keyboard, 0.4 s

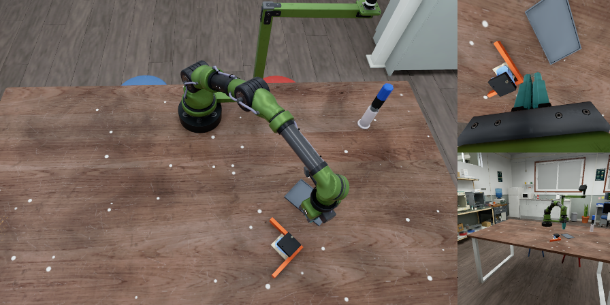R 265 887 313, 3 100 3, 88 -4 46, 6. Camera 1013, 2 86 51, 100 -2 0

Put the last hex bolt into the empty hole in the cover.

> a29 f2 s25 k1 e32 l2
